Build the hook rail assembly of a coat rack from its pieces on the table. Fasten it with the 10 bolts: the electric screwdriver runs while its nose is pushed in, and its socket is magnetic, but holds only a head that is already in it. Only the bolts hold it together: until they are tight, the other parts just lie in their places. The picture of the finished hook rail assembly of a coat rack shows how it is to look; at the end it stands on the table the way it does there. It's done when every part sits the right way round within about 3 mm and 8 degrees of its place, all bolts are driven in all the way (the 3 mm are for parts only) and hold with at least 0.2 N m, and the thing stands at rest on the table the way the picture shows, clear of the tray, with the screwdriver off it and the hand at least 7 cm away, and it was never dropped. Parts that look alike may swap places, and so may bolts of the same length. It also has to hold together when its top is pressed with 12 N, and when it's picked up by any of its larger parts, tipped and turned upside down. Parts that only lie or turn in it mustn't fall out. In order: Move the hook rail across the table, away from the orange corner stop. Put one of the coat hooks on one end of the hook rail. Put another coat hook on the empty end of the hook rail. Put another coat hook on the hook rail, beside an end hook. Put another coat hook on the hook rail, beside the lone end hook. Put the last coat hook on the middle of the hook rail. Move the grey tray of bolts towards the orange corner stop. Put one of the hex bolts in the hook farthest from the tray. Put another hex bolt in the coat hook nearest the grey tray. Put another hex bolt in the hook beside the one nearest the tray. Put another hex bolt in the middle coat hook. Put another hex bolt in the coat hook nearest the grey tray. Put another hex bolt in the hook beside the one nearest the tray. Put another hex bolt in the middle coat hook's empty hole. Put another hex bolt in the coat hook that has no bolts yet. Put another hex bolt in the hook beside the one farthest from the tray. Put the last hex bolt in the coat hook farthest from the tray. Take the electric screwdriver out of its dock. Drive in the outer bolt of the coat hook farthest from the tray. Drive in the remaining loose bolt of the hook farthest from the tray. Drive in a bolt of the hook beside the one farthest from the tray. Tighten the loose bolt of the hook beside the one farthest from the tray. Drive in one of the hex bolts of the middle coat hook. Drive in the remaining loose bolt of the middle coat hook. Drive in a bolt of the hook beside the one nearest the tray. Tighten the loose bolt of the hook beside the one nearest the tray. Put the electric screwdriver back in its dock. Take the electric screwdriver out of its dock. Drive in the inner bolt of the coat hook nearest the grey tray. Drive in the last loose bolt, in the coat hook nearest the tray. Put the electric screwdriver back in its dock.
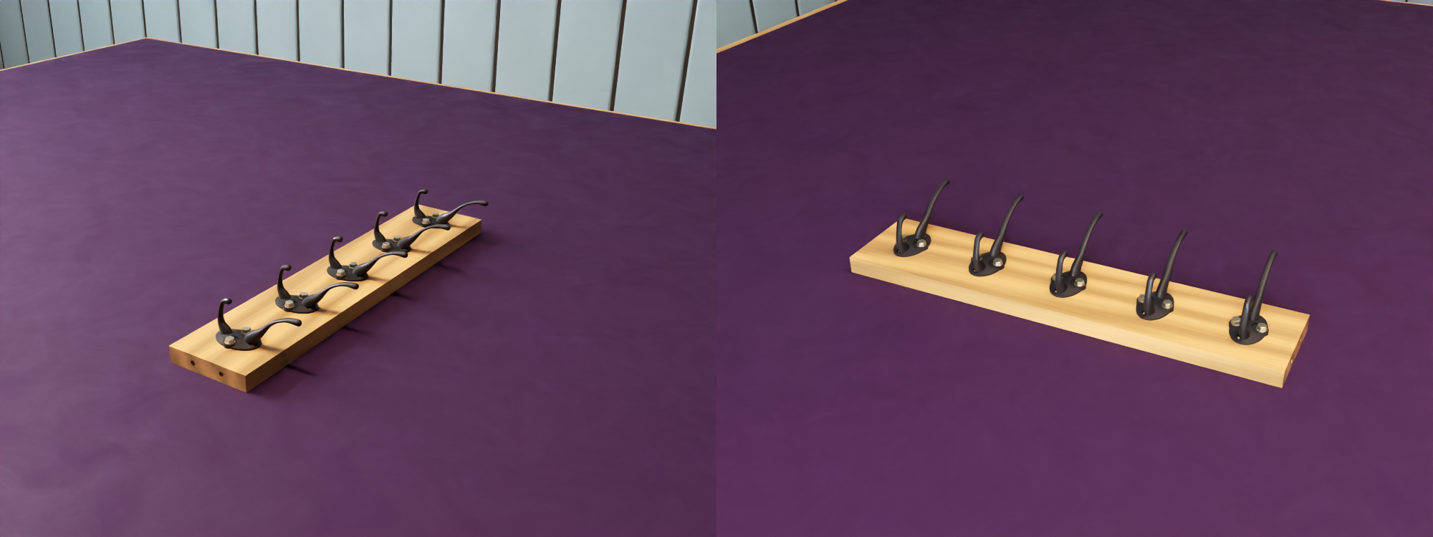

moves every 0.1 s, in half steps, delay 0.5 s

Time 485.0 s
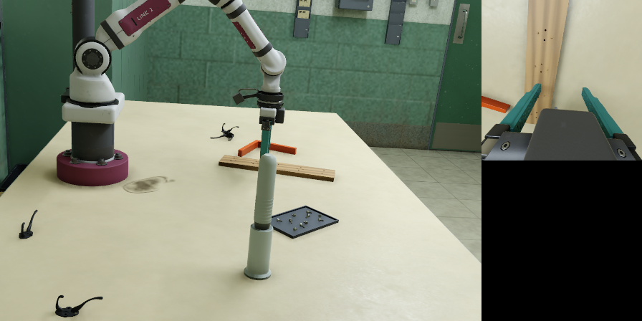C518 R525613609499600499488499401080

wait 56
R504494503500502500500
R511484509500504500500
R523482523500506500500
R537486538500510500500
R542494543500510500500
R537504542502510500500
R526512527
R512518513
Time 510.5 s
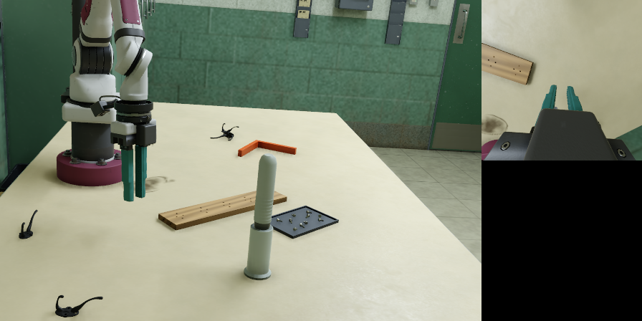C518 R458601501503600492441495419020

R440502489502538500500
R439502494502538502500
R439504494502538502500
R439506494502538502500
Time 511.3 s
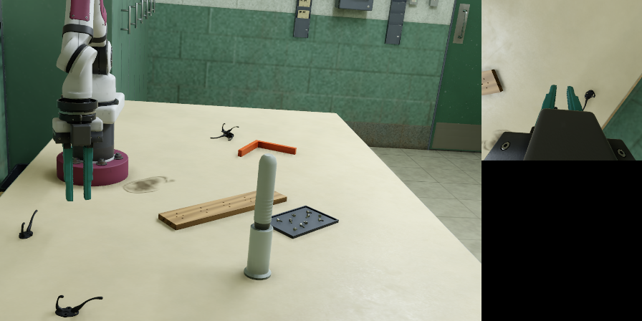C518 R433601494500600494408498462020

R452522500506530499500
R464528503506522501500
R478528503506512501500
R492524501
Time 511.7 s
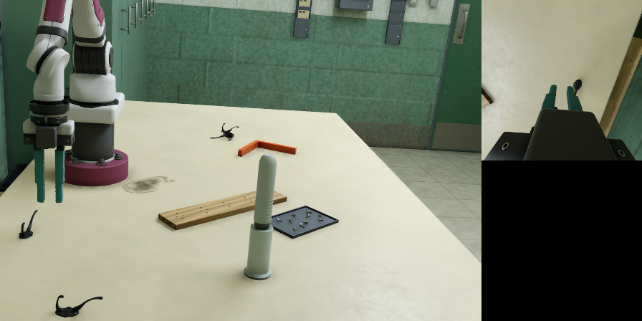C518 R422603492499600496401499485020

R498514500500502502500
hold
hold
hold
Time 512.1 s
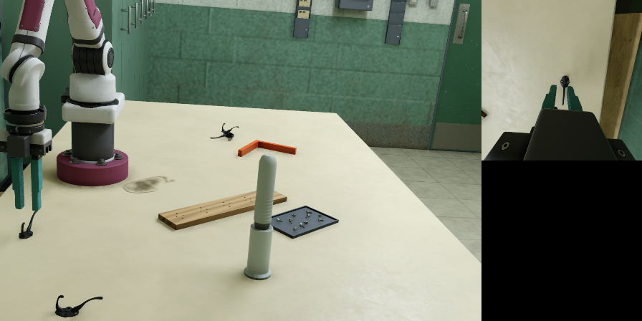C518 R411608492500600500400500507020

hold
hold
hold
hold
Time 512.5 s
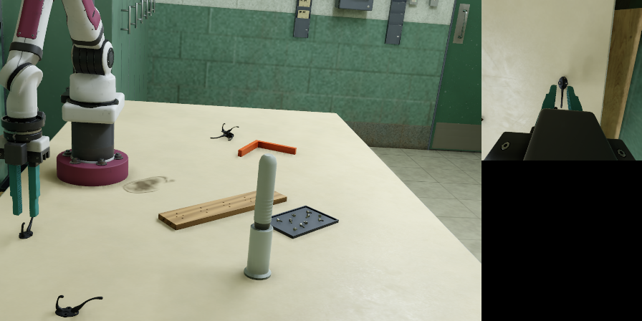C518 R410610492499600501400499509020

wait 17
R500504498
R495514493500498500500
R495522489
R495524491
R498524496
R500522500
R500518500
R500512500
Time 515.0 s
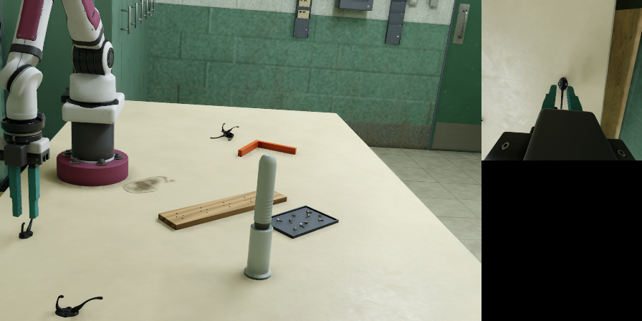C518 R410612492499600501400499508020

R500506500
R500502500
hold
R500500500500500500480
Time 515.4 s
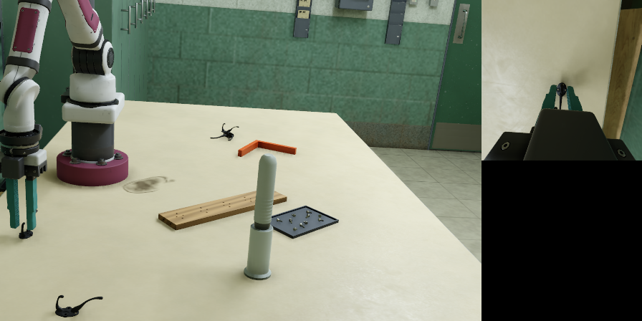C518 R409617491499600501400499508020

hold
hold
hold
hold
hold
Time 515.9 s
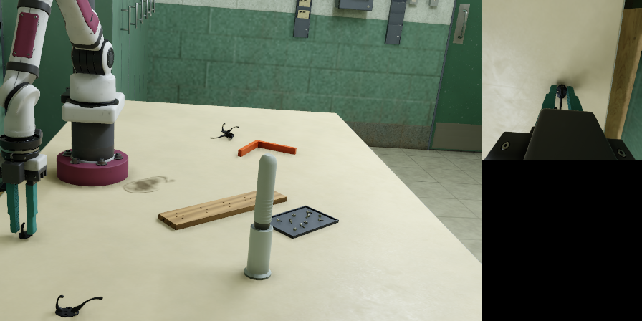C518 R409618491499600501400499508020

hold
hold
hold
hold
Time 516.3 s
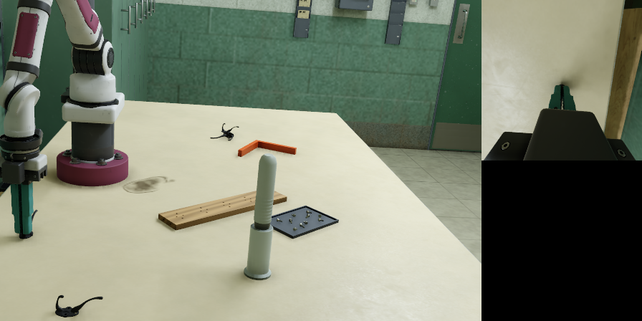C518 R409618491499600501400499508004

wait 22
R502488500
R504472501498498500500
R522460501496494500500
R548458500494488501500
R575462501494480499500
R593466504496474499500
R604474513498472496500
R607480521498470496500
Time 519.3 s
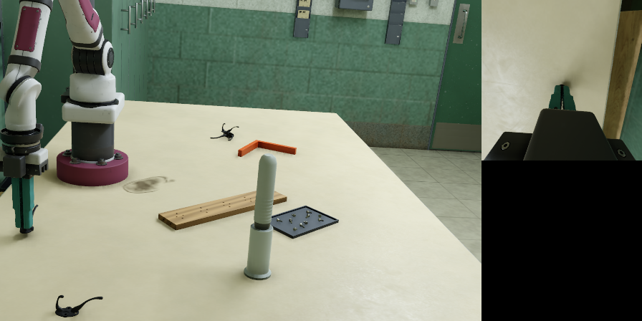C518 R410615491499600500400499507004

R606484529498470496500
R603486537500468496500
R602490544501468496500
R603496550502468498500
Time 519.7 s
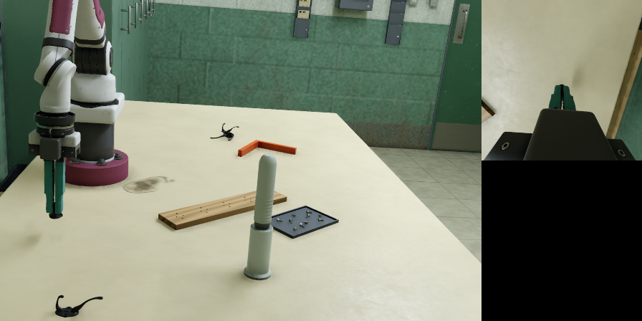C518 R426607492498600495400498492004

R600502556504468498500
R594504561504468498500
R584508562506472497500
R574516561506474499500
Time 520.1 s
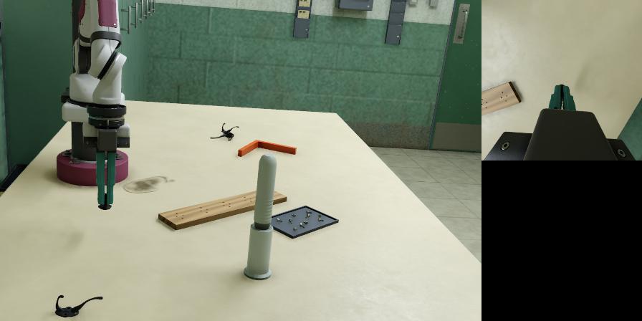C518 R449603498500600493405498470004

R557526553508478501500
R541536539508484503500
R523538523506490503500
R509532509
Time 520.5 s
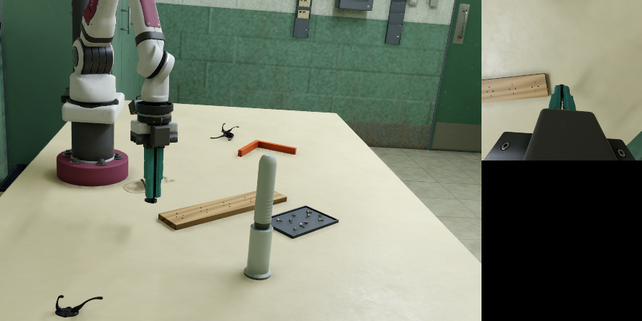C518 R469603510501600494414498449004

R502524502502500500500
R502514500
R500508500
hold
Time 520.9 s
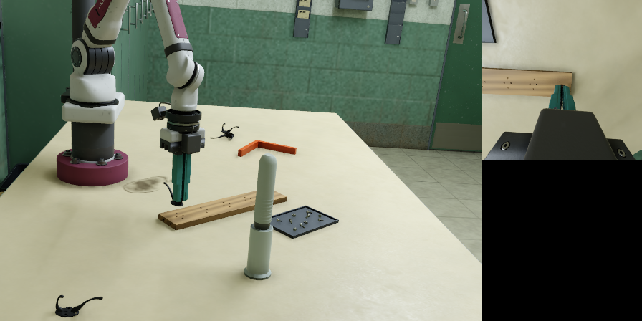C518 R480609520499600499422499438004

hold
hold
hold
hold
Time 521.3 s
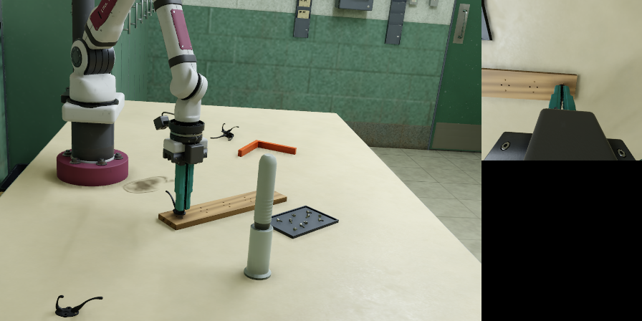C518 R480614521499600500422499437004

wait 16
R502502498
R503506496
hold
R502504498
hold
R502504500
hold
R502504498
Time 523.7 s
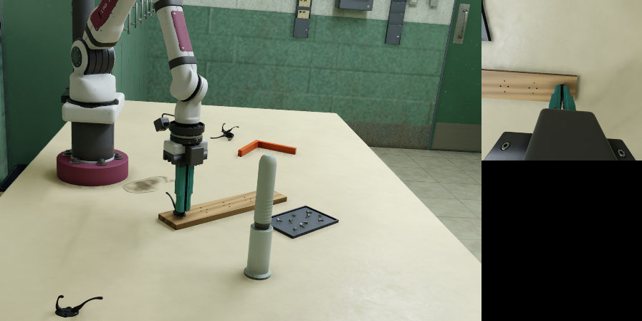C518 R481614520499600500422499437004

R502506498
hold
R500506500
hold
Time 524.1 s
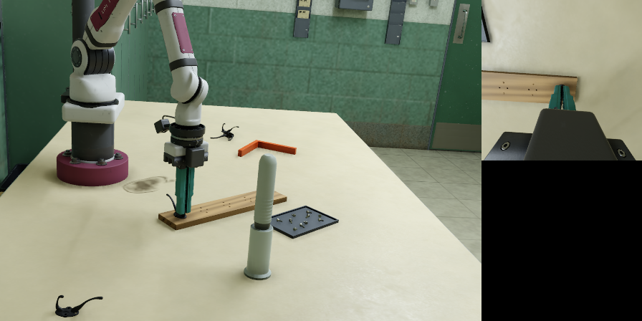C518 R481615520499600500422499437004

hold
R500506500
hold
hold
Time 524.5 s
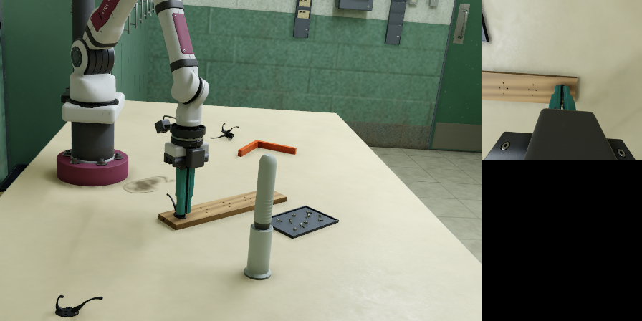C518 R481615520498600501422499438004

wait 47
R500506500
hold
hold
R500506500500500500514
R500506500500500500511
hold
hold
R500496500
R500482500
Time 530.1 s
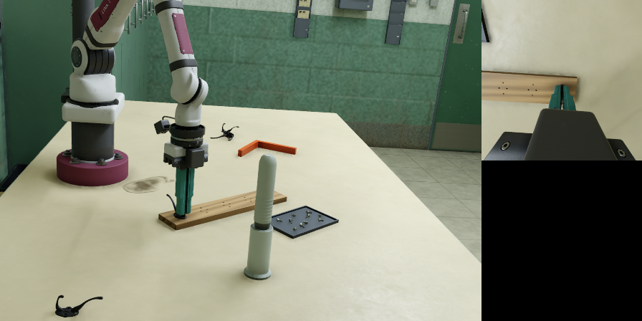C518 R481615520499600500422499437004

R502466500500500500515
R510456503498498498500
R522452511495496495500
R542458529495494495500
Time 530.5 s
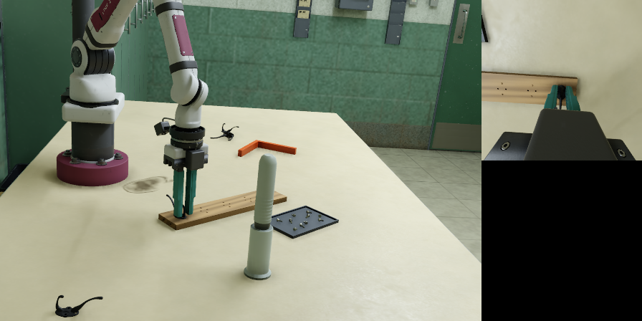C518 R481616520499600500422499437015

R562466543498490496500
R574474557500488496500
R579480567500486496500
R580488575501486496500
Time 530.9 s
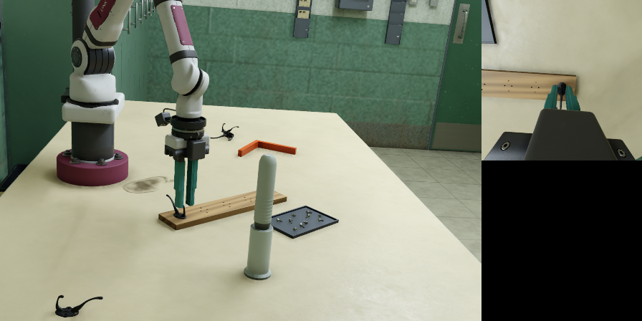C518 R482610520499600499422499437015

R576492579501486496500
R569494586502486498500
R562494593504486498500
R557496598504486498500
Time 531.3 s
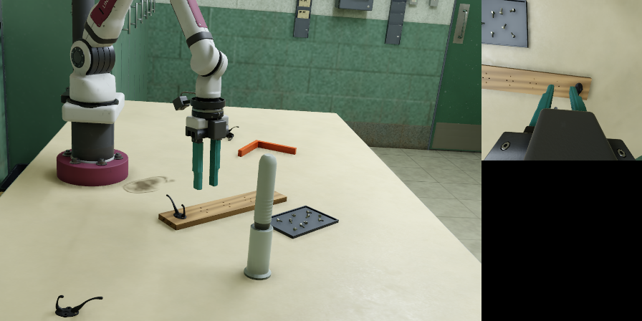C518 R491603527502600497426499433030

R553498598504488498500
R547500601504488498500
R541500604504488498500
R533498605504486500500
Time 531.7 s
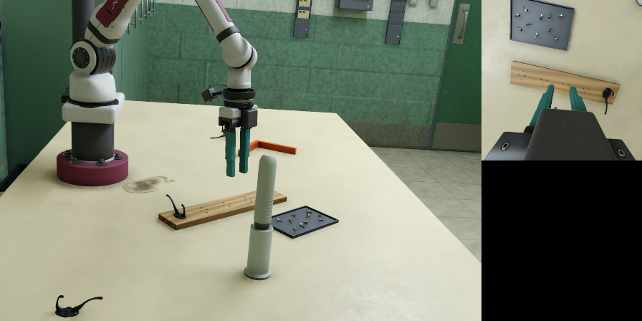C518 R509600545504600496433500425030

R527496605504486500500
R521498606504488500500
R516502609504488500500
R512504609504488500500
